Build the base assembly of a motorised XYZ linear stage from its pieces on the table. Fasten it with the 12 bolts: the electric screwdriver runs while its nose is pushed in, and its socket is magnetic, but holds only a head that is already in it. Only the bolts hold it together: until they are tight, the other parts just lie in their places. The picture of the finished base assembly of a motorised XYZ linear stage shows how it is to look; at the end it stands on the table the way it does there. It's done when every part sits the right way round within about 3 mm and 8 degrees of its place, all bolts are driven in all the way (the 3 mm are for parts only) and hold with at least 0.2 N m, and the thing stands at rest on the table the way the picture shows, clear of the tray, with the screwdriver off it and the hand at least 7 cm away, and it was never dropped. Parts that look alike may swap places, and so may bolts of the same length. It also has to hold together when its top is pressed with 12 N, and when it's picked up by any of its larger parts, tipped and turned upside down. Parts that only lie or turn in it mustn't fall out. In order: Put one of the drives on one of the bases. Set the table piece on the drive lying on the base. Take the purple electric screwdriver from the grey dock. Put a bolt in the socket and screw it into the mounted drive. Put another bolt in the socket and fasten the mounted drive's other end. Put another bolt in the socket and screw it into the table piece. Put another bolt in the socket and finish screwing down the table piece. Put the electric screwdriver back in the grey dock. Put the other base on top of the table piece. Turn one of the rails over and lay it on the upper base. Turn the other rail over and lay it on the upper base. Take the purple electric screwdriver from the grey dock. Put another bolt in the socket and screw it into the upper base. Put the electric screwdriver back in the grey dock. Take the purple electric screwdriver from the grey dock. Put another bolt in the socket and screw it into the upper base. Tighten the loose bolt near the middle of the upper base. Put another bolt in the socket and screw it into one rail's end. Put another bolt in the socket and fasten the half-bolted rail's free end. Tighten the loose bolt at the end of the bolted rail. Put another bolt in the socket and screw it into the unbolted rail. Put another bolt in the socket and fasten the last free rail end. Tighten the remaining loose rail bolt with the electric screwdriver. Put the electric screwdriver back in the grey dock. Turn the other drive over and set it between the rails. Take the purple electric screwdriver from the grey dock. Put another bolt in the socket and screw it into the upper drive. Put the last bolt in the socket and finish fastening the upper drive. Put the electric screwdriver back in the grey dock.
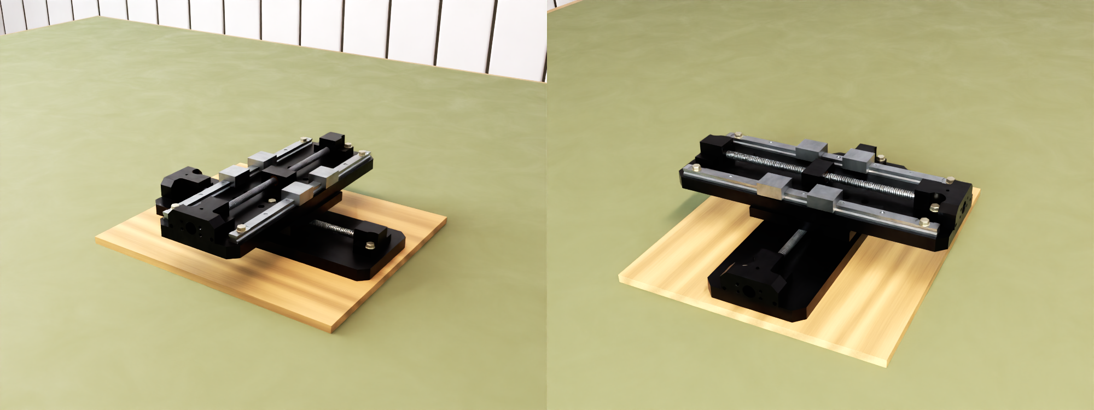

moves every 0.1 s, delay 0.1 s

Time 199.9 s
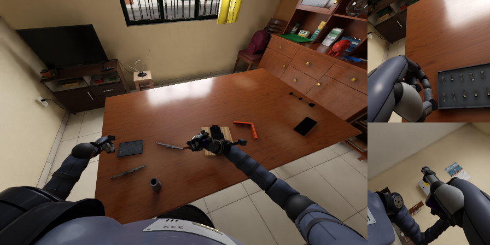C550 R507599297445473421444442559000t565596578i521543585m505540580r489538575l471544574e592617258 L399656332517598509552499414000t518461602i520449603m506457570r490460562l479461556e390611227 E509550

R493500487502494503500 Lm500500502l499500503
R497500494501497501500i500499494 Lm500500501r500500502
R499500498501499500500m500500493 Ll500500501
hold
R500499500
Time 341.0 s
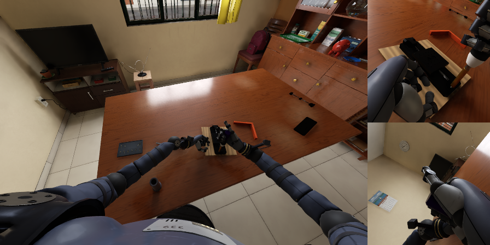C550 R538624332405475480481494598000t565596578i521541583m505538579r489536574l472542573e608610248 L534664339575557467460500409003t517466606i518440608m506456575r490460566l479461560e432626277 E509550

R500505499
R500506500
R500506500
hold
hold
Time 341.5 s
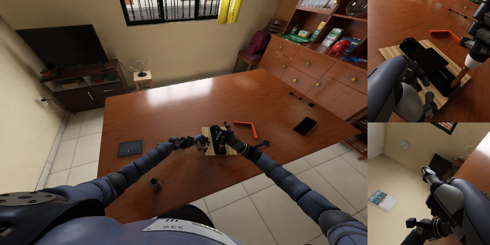C550 R537624332405476480481494598000t565596578i521541583m505538579r489536574l472542573e608611248 L534664339575557467460500409003t517466606i518440608m506456575r490460566l479461560e432626277 E509550

hold
R500505499
hold
hold
hold
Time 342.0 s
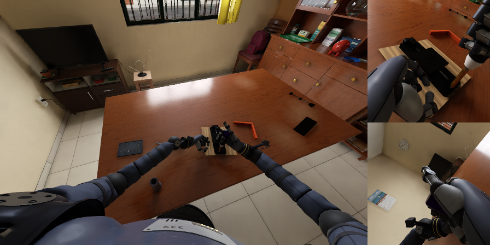C550 R537625332405476480481494598000t565596578i521540583m505538579r489536574l472542573e608611248 L534664339575557467460500409003t517466606i518440608m506456575r490460566l479461560e432626277 E509550

hold
hold
R501504500
hold
hold
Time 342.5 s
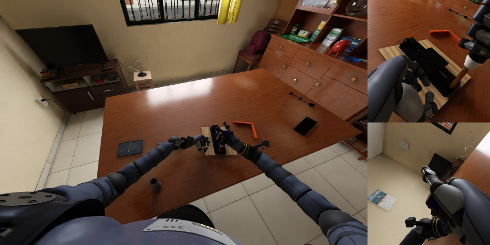C550 R537625332405476480481494598000t565596578i521540583m505538579r489536574l472542573e608611248 L534664339575557467460500409003t517466606i518440608m506456575r490460566l479461560e432626277 E509550

hold
R501504500
hold
hold
R501504500
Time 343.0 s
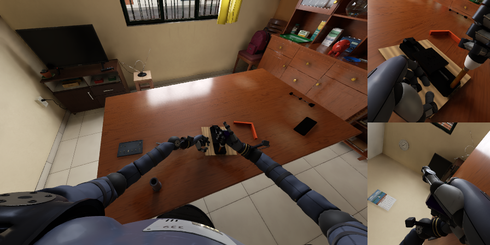C550 R537625332405476480481494598000t565596578i521540583m505538579r489536574l472542573e608611248 L534664339575557467460500409003t517466606i518440608m506456575r490460566l479461560e432626277 E509550

hold
R501505500
hold
hold
hold
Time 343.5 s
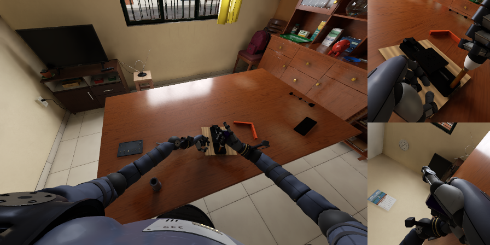C550 R537625332405476480481494598000t565596578i521540583m505538579r489536574l472542573e608611248 L534664339575557467460500409003t517466606i518440608m506456575r490460566l479461560e432626277 E509550

hold
hold
hold
R501505500
hold
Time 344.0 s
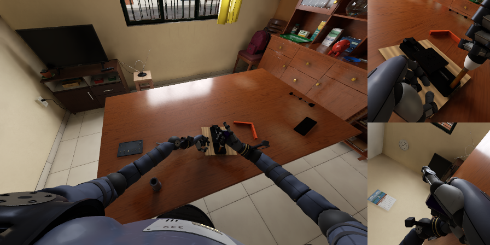C550 R537625332405476480481494598000t565596578i521540583m505538579r489536574l472542573e608611248 L534664339575557467460500409003t517466606i518440608m506456575r490460566l479461560e432626277 E509550

hold
hold
hold
hold
hold
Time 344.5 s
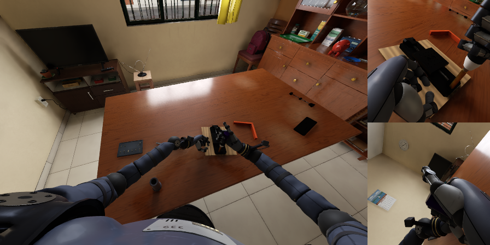C550 R537626332405476480481494598000t565596578i521540583m505538579r489536574l472542573e608611248 L534664339575557467460500409003t517466606i518440608m506456575r490460566l479461560e432626277 E509550

hold
hold
hold
hold
R500504500
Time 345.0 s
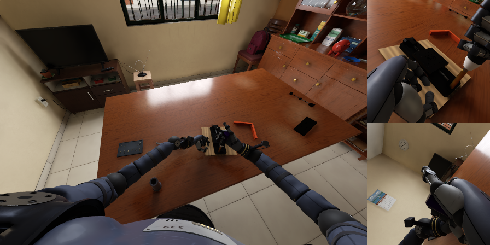C550 R537626332405476480481494598000t565596578i521540583m505538579r489536574l472542573e608611248 L534664339575557467460500409003t517466606i518440608m506456575r490460566l479461560e432626277 E509550

hold
hold
hold
R501505500i500500493m500501493r500501495l500500498
Rl500499498
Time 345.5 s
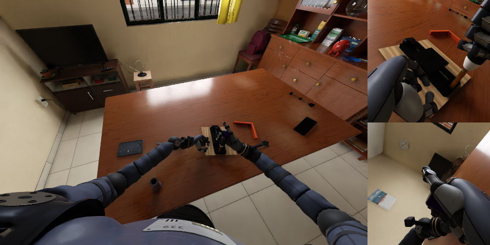C550 R537626332405476480481494598000t565596578i521540583m505537578r489535573l472542573e608611248 L534664339575557467460500409003t517466606i518440608m506456575r490460566l479461560e432626277 E509550

hold
hold
hold
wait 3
R502502500
R502500500
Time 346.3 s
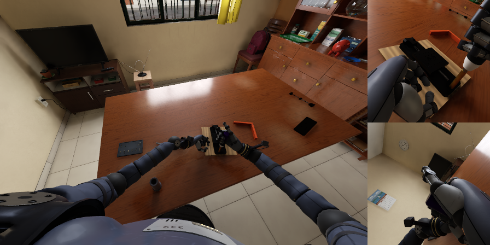C550 R537626332405476480481494598000t565596578i521540583m505537578r489535573l472541573e608611248 L534664339575557467460500409003t517466606i518440608m506456575r490460566l479461560e432626277 E509550

R502499500
R502500500
R502501500
hold
hold
hold
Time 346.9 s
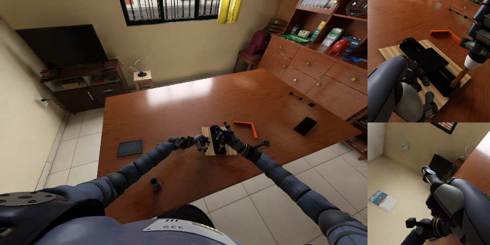C550 R538625332405475480481494598000t565596578i521540583m505537578r489535573l472541573e608611248 L534664339575557467460500409003t517466606i518440608m506456575r490460566l479461560e432626277 E509550

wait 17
R501500501
R501499503497501499500
R500498502498501498500
R499498499500500498500
R499498497502500498500
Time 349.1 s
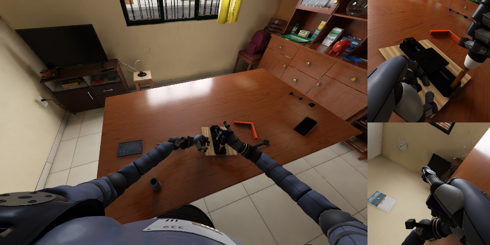C550 R537625332405475481482495598000t565596578i521540583m505537578r489535573l472541573e608610248 L534664338575557467460500409003t517466606i518440608m506456575r490460566l479461560e432626277 E509550

R500497495502500499500
R502496496502500501500
R504496499500500502500
R502497501
R500497503498500499500l500500498
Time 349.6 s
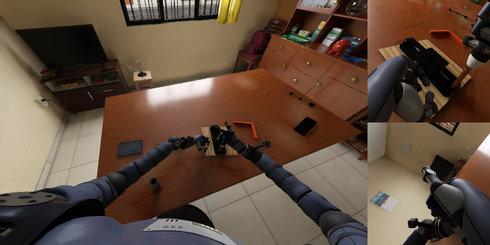C550 R538624331406474480482493598000t564597578i521540583m505537578r489535573l472541573e608611247 L534664339575557467460500409003t517466606i518440608m506456575r490460566l479461560e432626277 E509550

hold
hold
hold
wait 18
R499498500
R499495500
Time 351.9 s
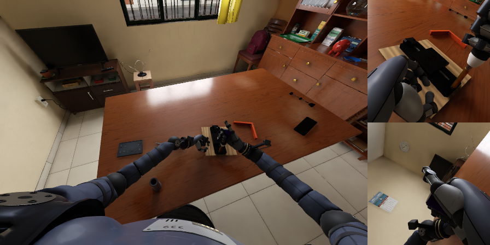C550 R538623332405474481482494598000t564597578i521540583m505537578r489535573l472541573e609610247 L534664339575557467460500409003t517466606i518440608m506456575r490460566l479461560e432626277 E509550

R499491499501500498500
R499488499
R499485499
R500482500
R500482500500500500500
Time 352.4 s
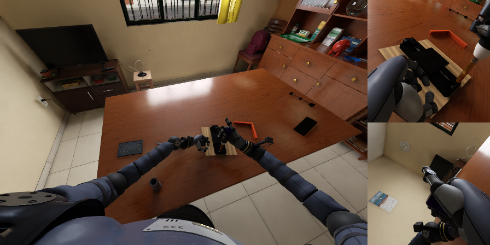C550 R537618332405475481482494598000t564597578i521540583m505537578r489535573l472541573e611608247 L534664339575557467460500409003t517466606i518440608m506456575r490460566l479461560e432626277 E509550

R500486500
R500491500
hold
hold
hold
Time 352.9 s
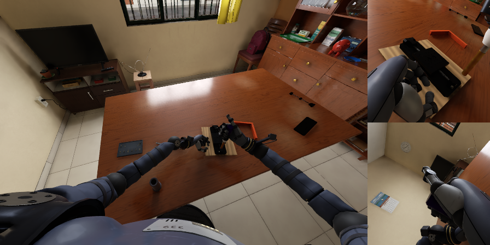C550 R538612332405475481482494598000t564597578i521540583m505537578r489535573l472541573e613606246 L534664339575557467460500409003t517466606i518440608m506456575r490460566l479461560e432626277 E509550

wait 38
L487496501501502502500
L467491504502505505500
R499499500 L454486506504508506500
Rr500501494 L450485506504509507500
L450485505504509507500
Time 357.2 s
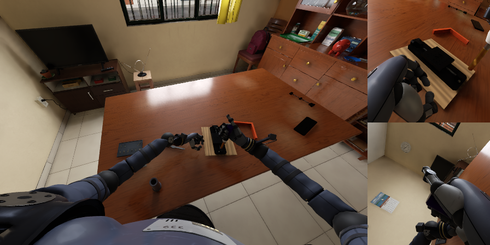C550 R538612332405475481482494598000t564597578i521540583m505537578r489535573l472541573e613606246 L522661340569563464454500411003t517466606i518440608m506456575r490460566l479461560e422623279 E509550

L450487505504508507500
L450489505504508508500
L450492505504509508500
L450494505504509507500
L449496505505509506500
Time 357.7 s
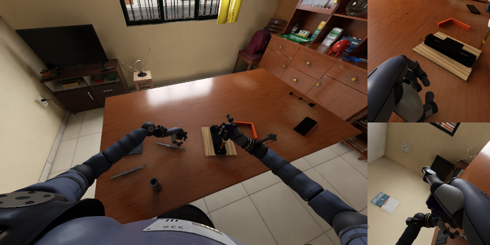C550 R538612332405475481482494598000t564597578i521540583m505537578r489535573l472541573e613606246 L498655342555574461442499418003t517466606i518440608m506456575r490460566l479461560e404613281 E509550

L449497505505509507500
L450499504505508507500
L451499505506508506500
L451500504506509506500
L450501504506509507500
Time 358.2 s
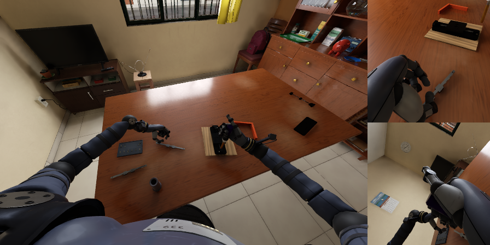C550 R538612332405475481482494598000t564597578i521540583m505537578r489535573l472541573e613606246 L467654345537584461429499429003t517466606i518440608m506456575r490460566l479461560e392605279 E509550

L449502504506508506500
L449504504506508506500
L450505503506509506500
L450507503506509506500e489487498
L450510503507508505500
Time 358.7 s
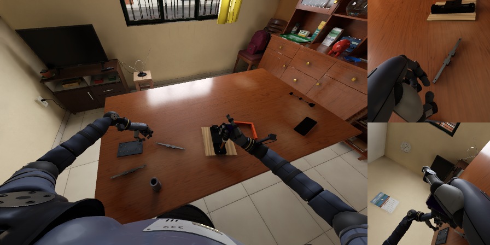C550 R538612332405475481482494598000t564597578i521540583m505537578r489535573l472541573e613606246 L440656347522592467419498441003t517466606i518440608m506456575r490460566l479461560e384598277 E509550

L450512503507508505500
L451514502507508505500
L454513503507507504500
L459512502506507504500
L469509502504506503500
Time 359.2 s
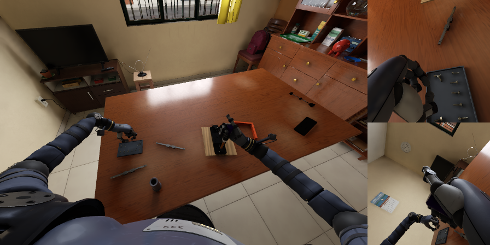C550 R538612332405475481482494598000t564597578i521540583m505537578r489535573l472541573e613606246 L415662348510596476412497452003t517466606i518440608m506456575r490460566l479461560e381594276 E509550

L480506501503504502500
L490504501
hold
L500500500500500501500
hold
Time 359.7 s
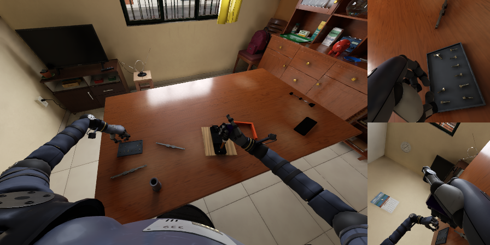C550 R538612332405475481482494598000t564597578i521540583m505537578r489535573l472541573e613606246 L403666349506598481409497458003t517466606i518440608m506456575r490460566l479461560e382595277 E509550

hold
hold
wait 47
L500502499500496500500
L501506495500489501500
L501510492501484501500
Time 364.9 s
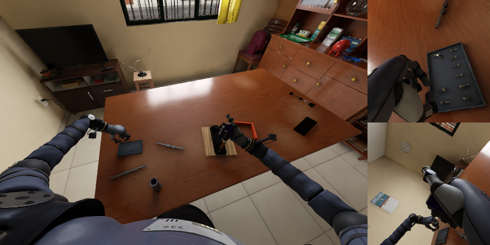C550 R538612332405475481482494598000t564597578i521540583m505537578r489535573l472541573e613606246 L403666349505598481409496458003t517466606i518440608m506456575r490460566l479461560e381594277 E509550

L501512491501483501500
L501511493501486500500
L501511496
L501509499500498500500
Le500499502
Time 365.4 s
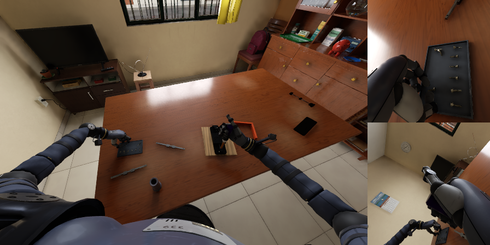C550 R538612332405475481482494598000t564597578i521540583m505537578r489535573l472541573e613606247 L404671346508598483423496436003t517466606i518440608m506456575r490460566l479461560e378595268 E509550

L500501500
hold
hold
hold
hold
hold
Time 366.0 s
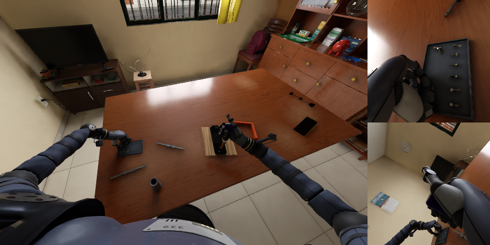C550 R538612332405475481482494598000t564597578i521540583m505537578r489535573l472541573e613606246 L404673346508598483423496436003t517466606i518440608m506456575r490460566l479461560e378595269 E509550

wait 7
L501501500
L501502501
hold
Lt500499500i500501500
Lt500496499i500503499m500500498r500500499l500500499
Lt500495498i500504498m500500497r500500497l500500497
Lt501494497i501505498m500500497l501500497
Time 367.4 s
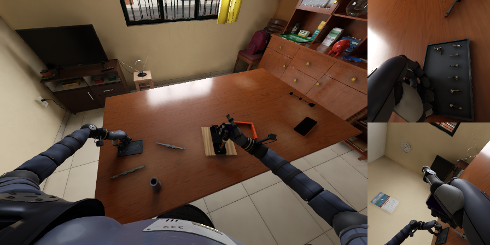C550 R538612332405475481482494598000t564597578i521540583m505537578r489535573l472541573e613606247 L404673346508598484423496436001t518465606i519442607m506456574r490460566l479461559e378595269 E509550

L500501500m500500497r500500497
Lt500497499m500500497r500500497l501499498
Li500503499m501500497l500500498
L500500499t500497499m501500497r500500497l500500498
L500501499m500500497r500500497l500500498
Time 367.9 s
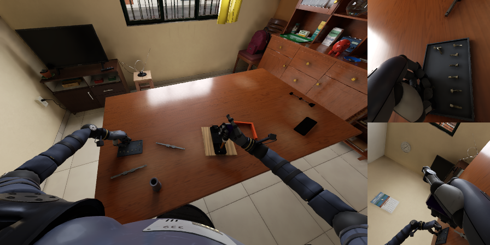C550 R538612332405475481482494598000t564597578i521540583m505537578r489535573l472541573e613606246 L404674346508598483423496436000t518460604i520446606m506456569r490460561l479460555e378595269 E509550

Lt500498500i500501500m500500497l500499498
Lt500499501m500500497r500499498
Lt500500501i500500501m500499499r500498499
L500502500t500498499i500502500m500500501r500498500
Ll500500501
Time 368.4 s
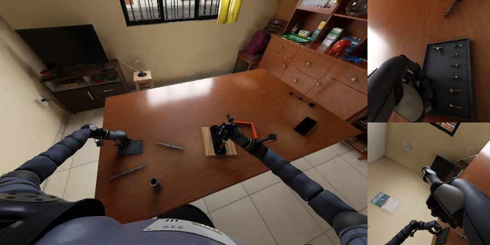C550 R538612332405475481482494598000t564597578i521540583m505537578r489535573l472541573e613606247 L404674346508598484423496436000t518460605i519446606m507456565r490459558l479460553e378595269 E509550

hold
Lm500500501r499500501
hold
hold
hold
hold
Lt500497499
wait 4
Le516526491
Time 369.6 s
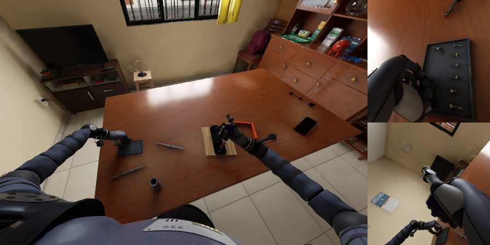C550 R538612332405475481482494598000t564597578i521540583m505537578r489535573l472541573e613606247 L404674347508598484423496436000t518460605i519447606m507456566r490458559l478459554e378595269 E509550

Lm500500501
L499501498i500502499
L499497498
L500493499
L500489500t500497499
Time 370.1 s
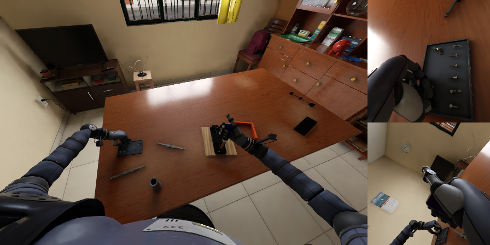C550 R538612332405475481482494598000t564597578i521540583m505537578r489535573l472541573e613606246 L404673346508598483423496436000t518460605i519446607m507456567r490458559l478459554e382601266 E509550

L500490500t501496498i501504498m500499499r500500499
L500493500m500499498l500499499
L500496501t501495497i501505497m500500497r500499498l500499498
Lm500500497r500499498
Lr500499498
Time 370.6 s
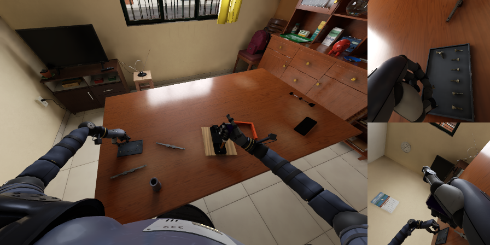C550 R538612332405475481482494598000t564597578i521540583m505537578r489535573l472541573e613606246 L404669346508598483423496436000t518459605i519446607m507456565r490458558l478459552e380600266 E509550

Lm500499499l500500499
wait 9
Lm500500499
hold
hold
hold
hold
R498499499 L500498499
R496499497501499500500 L500495499
R491498494503496501500 L503491498499500499500
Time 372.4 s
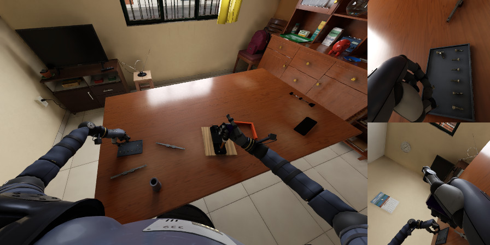C550 R537612332405475481482494598000t564597578i521540583m505537578r489535573l472541572e613606246 L404669346508598483423496436000t518459605i519446607m507455562r490457556l478459551e380599266 E509550

R485497491505494502500 L508488496497499498500
R479497488506492503500 L513486494495498496500
R474498485507491503500 L517485492494497495500
R472497483508491503500 L521484491493497493500
R471496483508490504500 L524484490491497492500
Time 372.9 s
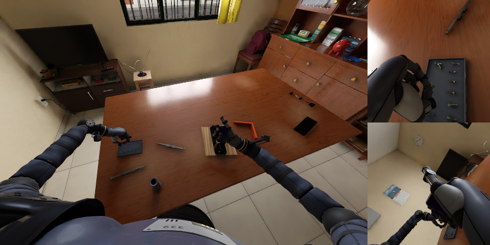C550 R529611326409473468471484594000t564597578i521540583m505537578r489535573l472541572e609609249 L410662344514597478425495434000t518459605i519446607m507455562r490457556l478459551e378597264 E509550

R471496483507490504500 L525486489491496492500
R471497484507490504500 L525488488491496492500
R472497484507490505500 L525492487491496491500
R472497485507490505500 L526495488491496491500
R471498484507490505500 L526497488492496491500
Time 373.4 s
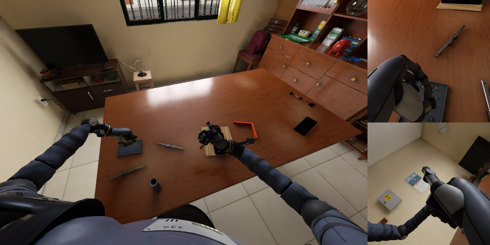C550 R514609316420471448457469585000t564597578i521540583m505537578r489535573l472541572e600614255 L423655337530589464429495430000t518459605i519446607m507455562r490457556l478459551e378598263 E509550

R471496484507490505500 L525498489492496491500
R472496483507490506500 L525500489492497491500
R472495483507490506500 L524500489492497491500
R472496483506490506500e471508510 L524501488492496491500
R472496484506490506500 L526501488492496491500
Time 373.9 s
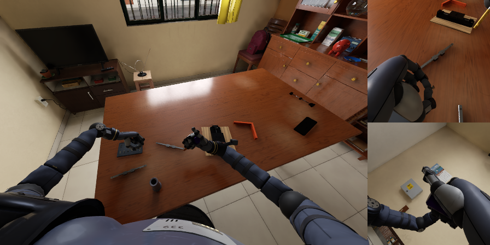C550 R501608308433470432447456572000t564597578i521540583m505537578r489535573l472541572e588618262 L436654332544578455432496426000t518459605i519446607m507455562r490457556l478459551e382603261 E509550

R471497483506490507500 L527501488492496491500
R471497483506490507500 L526501488492496490500
R474500485505492506500 L524501489493496490500t500495497
R482504489504494504500 L522501490494497491500
R490508493502496502500 L521500491494497492500
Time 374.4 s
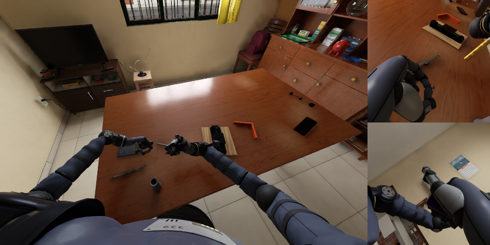C550 R485607298452470418442441556000t564597578i521540583m505537578r489535573l472541572e572621267 L452654325562560448438496422000t518459605i519446607m507455562r490457556l478459551e387609257 E509550

R496509497 L521500491494497493500
R500508499 L519501492495497494500
R501505499 L516501492496498494500
R500502499501500500500 L513500493497498495500t500495498
L511500494497498496500
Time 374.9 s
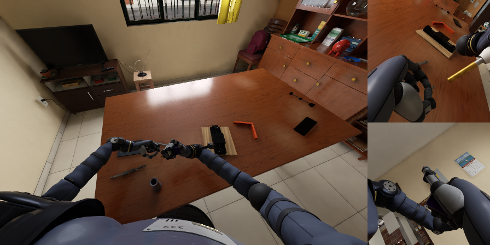C550 R482611296455470416441440553000t564597578i521540583m505537578r489535573l472541572e567622268 L463654320571546447441496419000t518459605i519446607m507455562r490457556l478459551e391614254 E509550

R500500500 L508500495498499497500i501506497
L505500496499499498500
hold
hold
L500500500
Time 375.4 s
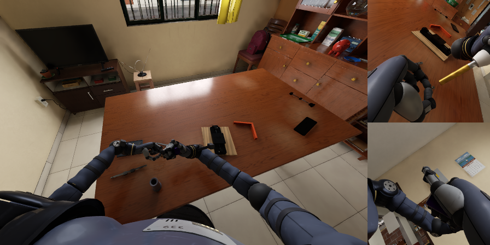C550 R482612296455470416441439553000t564597578i521540583m505537578r489535573l472541572e567621268 L467654318574541447443497418000t518459606i519446607m507455562r490457556l478459551e393616252 E509550

hold
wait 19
L500499500500499499500
L500499500501498499500e497499497
L501500499503496499500
L501500499504494498500
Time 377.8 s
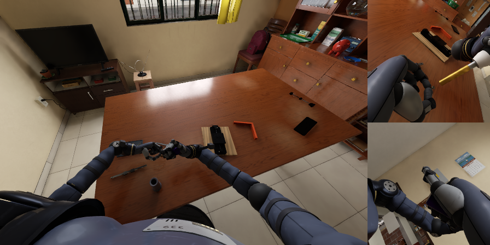C550 R482611296455470416441439553000t564597578i521540583m505537578r489535573l472541572e567621268 L467654318576541449445498417000t518459606i519447607m507455562r490457556l478459551e393615251 E509550

L500499499505492497500
L499500500505491497500
L500500499506490496500
L501500499506490496500
L501500499507489496500
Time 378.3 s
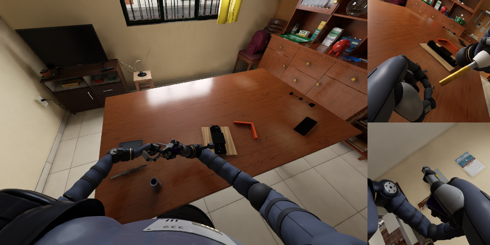C550 R482611296455470416441439553000t564597578i521540583m505537578r489535573l472541572e567621268 L467654319585540466459509409000t518459606i519447607m507455562r490457556l478459551e394617242 E509550

L500500500507489496500
L500500499506489496500
L500500499506490497500
L500500499506490497500
L500500499506490497500
